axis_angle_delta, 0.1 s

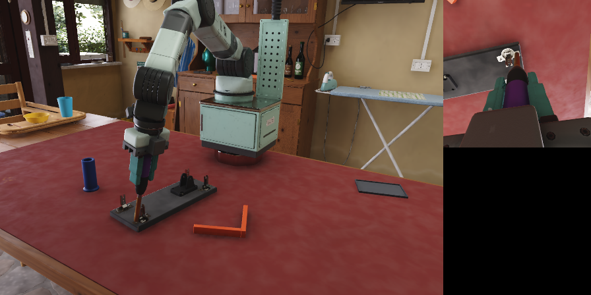R 602 50 914, 4 -20 -98, 99 -15 7, 30. Camera 1125 572 1240, -82 -47 -33, -51 86 2

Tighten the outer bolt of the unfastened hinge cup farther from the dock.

position: -0.1 -0.7 -0.1; rotation: 0.91 0.41 0.01 1.2; gripper: 0.0
